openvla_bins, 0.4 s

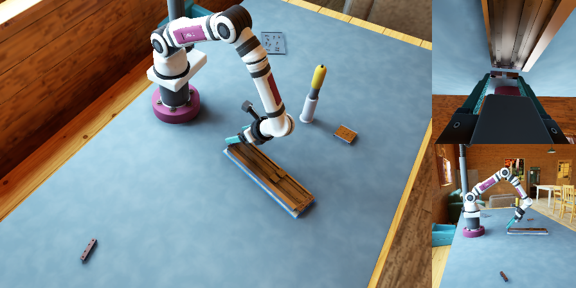R 68 -30 1148, -42 8 91, -76 52 -40, 61. Camera 946, 0 -61 -80

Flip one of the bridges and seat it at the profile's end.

128 133 134 128 128 128 162
